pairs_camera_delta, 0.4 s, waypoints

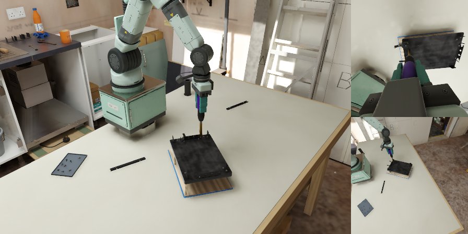R 105 -40 1275, 2 87 50, 29 47 -83, 34. Camera 838, -3 -87 -50

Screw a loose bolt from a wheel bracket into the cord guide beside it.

position x=-1 y=+4 z=+4 rotation rx=-0.1 ry=+0.0 rz=+0.0 grip=-10
